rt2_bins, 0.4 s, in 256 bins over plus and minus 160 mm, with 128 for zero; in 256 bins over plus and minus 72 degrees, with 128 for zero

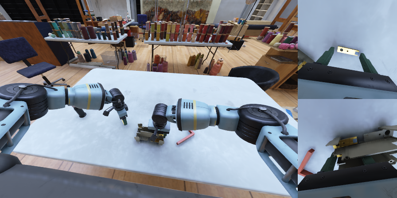R 447 -8 35, 1 0 -100, 4 100 0, 67. L 536 236 25, -1 0 -100, 79 61 -1, 79. Base. Head 7 45. Camera 172 11 601, 70 9 -70, 13 -99 0

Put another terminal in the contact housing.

0 129 128 128 127 128 128 64 128 129 126 128 128 128 71 128 128 128 128 128
